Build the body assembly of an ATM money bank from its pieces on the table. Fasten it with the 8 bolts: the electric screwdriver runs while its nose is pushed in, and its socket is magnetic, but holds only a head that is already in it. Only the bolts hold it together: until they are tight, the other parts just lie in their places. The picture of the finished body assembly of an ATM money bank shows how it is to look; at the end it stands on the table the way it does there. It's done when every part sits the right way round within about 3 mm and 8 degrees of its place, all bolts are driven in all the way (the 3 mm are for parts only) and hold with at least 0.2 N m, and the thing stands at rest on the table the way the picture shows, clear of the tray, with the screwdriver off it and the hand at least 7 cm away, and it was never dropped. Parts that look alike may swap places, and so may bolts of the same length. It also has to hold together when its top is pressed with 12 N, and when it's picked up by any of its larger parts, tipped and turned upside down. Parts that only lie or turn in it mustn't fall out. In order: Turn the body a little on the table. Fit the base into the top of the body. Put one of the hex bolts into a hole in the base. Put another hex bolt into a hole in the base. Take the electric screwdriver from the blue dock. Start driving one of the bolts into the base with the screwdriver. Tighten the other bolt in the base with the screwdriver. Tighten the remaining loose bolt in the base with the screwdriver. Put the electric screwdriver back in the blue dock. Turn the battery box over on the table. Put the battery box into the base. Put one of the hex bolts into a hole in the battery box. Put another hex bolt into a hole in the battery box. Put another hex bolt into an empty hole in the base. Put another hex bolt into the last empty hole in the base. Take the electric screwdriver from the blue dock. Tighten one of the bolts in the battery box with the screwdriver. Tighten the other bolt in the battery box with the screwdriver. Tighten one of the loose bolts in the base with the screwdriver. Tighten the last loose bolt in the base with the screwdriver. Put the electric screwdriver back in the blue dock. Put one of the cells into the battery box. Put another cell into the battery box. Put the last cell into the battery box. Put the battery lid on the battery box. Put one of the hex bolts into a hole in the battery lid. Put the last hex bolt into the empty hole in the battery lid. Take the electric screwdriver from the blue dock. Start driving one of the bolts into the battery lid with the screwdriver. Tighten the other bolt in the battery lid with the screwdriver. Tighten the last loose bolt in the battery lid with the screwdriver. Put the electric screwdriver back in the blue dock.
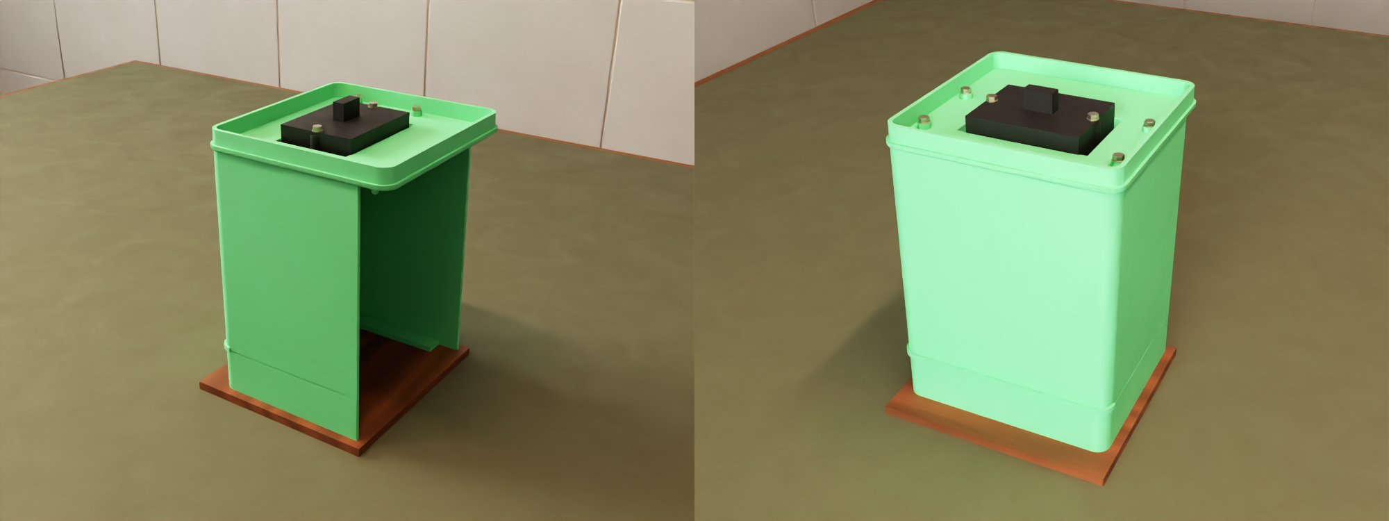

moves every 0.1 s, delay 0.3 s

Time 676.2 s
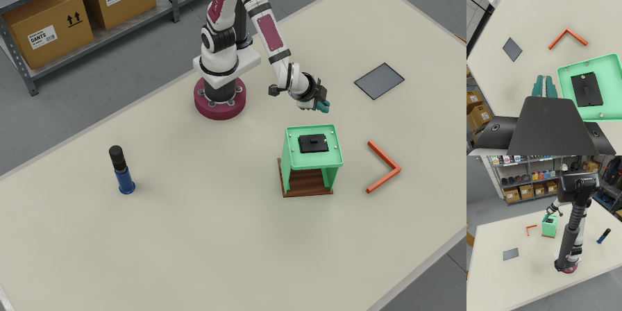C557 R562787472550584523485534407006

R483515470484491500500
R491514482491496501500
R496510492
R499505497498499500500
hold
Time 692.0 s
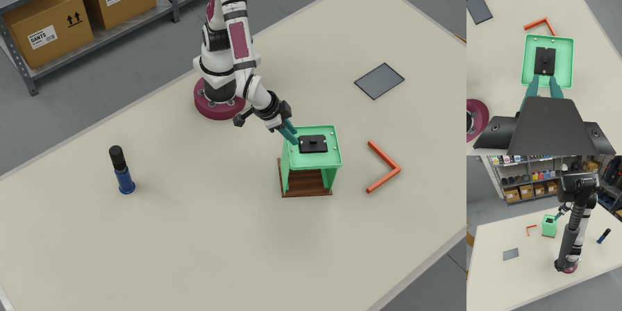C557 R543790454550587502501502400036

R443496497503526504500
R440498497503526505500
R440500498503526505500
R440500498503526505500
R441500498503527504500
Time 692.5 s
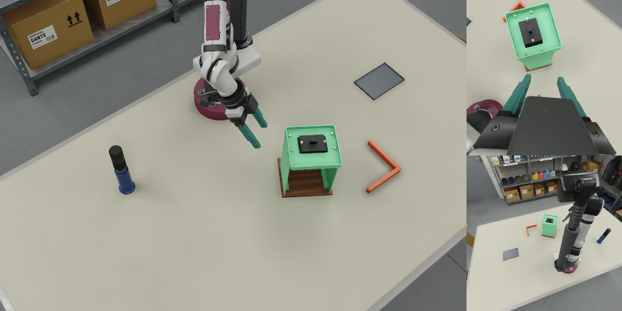C557 R516787453542590486460505408056

R441501498503527504500
R441501498503527504500
R440501498503527504500
R438501498502527504500
R439501498502527504500
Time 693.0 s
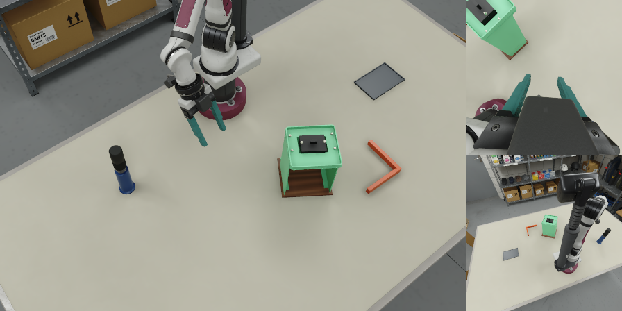C557 R485787452529592474422506437056

R440500498502527504500
R440500498502527504500
R439503499501528503500
R440508499501527503500
R444514500501525503500
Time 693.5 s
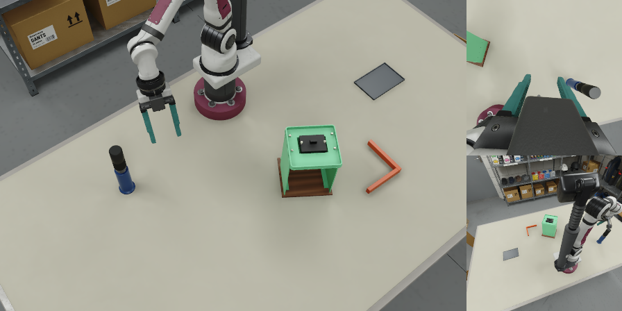C557 R454787451510594468402504481056

R453523498500521503500
R464529495500516503500
R479526494500509502500
R491518494
R498509496
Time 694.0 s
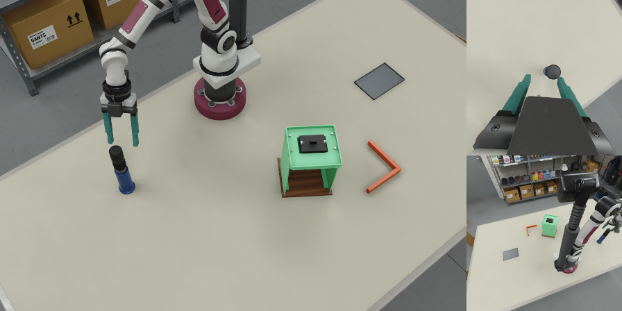C557 R429795451496594467402502518056

R499503499500501501500
hold
hold
hold
hold
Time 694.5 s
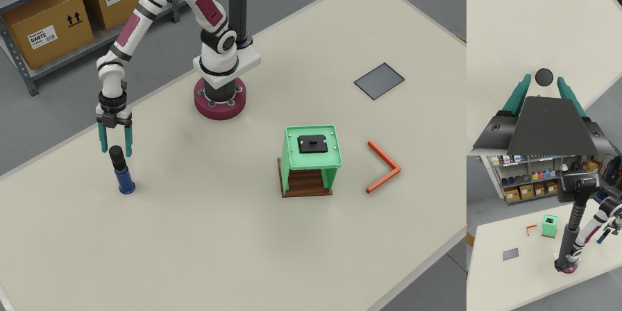C557 R425801449493594468403501524056

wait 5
R500502499
R500507497
R500513495
R500518493
R500520493
R499518494
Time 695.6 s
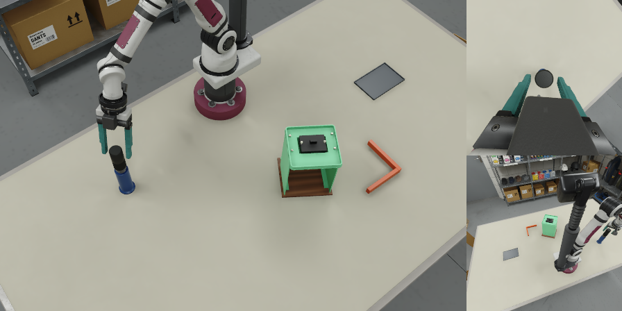C557 R425804448493594468403501524056

R499514496
R499507498
R500502499
hold
R500500500499500500460
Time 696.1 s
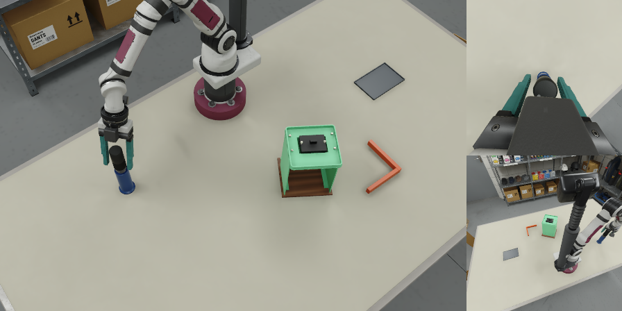C557 R425812445493594468403501524056

R500500500499500500460
R500500500500500500460
R500500500500500500460
R501500500500500500500
hold
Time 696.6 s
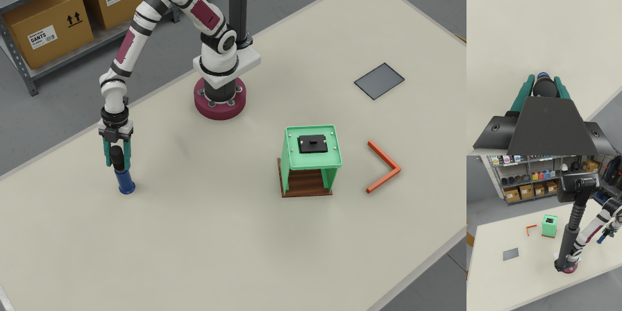C557 R425812445492594467403500524036

hold
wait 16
R501494500
R501487500
R500472500
R500459501
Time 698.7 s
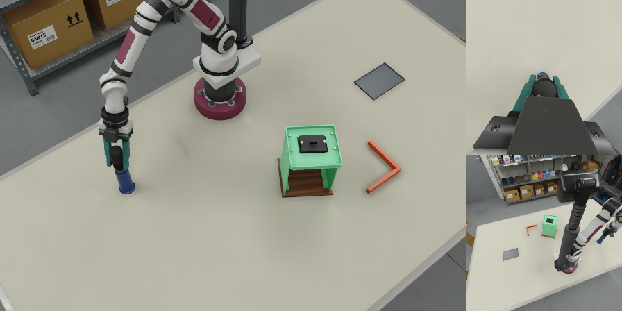C557 R425812445492594467403500524035

R500449501
R501445500
R514451499500497500500
R532463499500494499500
R546473498501491499500
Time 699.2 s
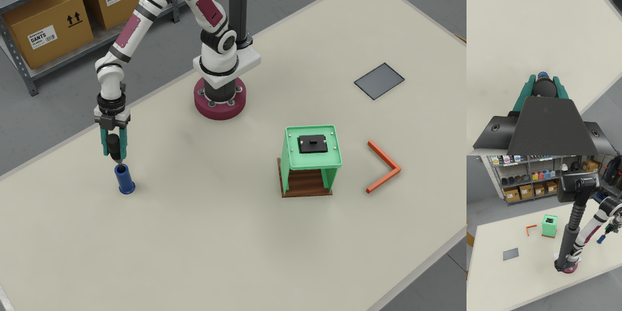C557 R425793446492594467403500524035

R552479498501490499500
R555481499501489499500
R555482501501490499500
R555482501501490499500
R555481500501490499500
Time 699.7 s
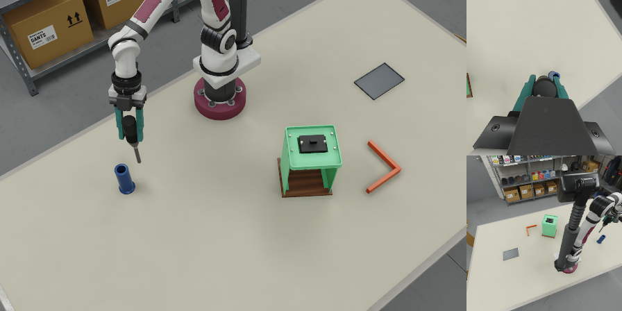C557 R442778445496595468401500513035

R556481499501490498500
R556481500500490498500
R556481500500491499500
R556481500500491499500
R557483500500491499500
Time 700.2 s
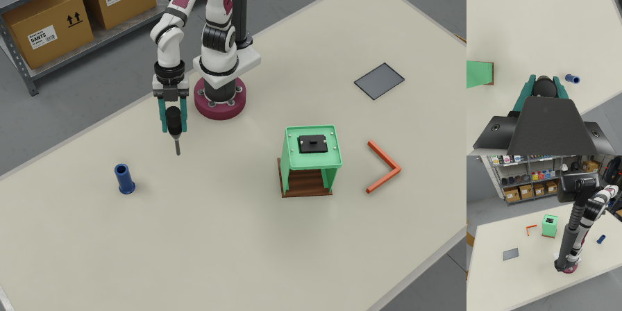C557 R473767445502595469400500494035

R558486500499491499500
R558487501499491499500
R558488502500491498500
R558490504500491498500
R558493505499491498500
